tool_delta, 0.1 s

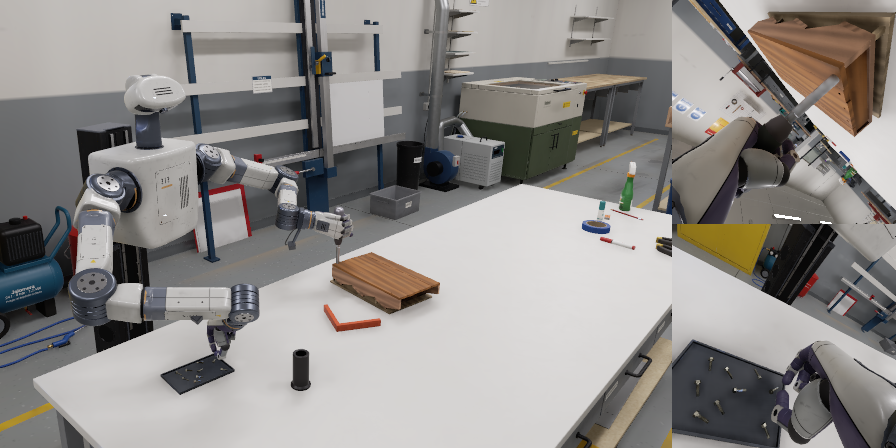R -276 793 1260, -10 100 0, -51 -5 86, 1, tips 18 35 106, 18 59 108, 6 44 74, -10 40 66, -21 39 59. L 69 635 1807, 73 7 69, -67 -19 72, 0, tips 35 -64 103, 20 -38 68, 6 -36 68, -9 -30 67, -21 -29 65. Base. Camera 815, 1 33 94, 100 -3 0

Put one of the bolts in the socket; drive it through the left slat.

R500500500500500500499t500500500i500500500m500500500r500500500l500500500 L502501500497500500500t499498499i501493490m500494489r499489487l498488482 B500500500
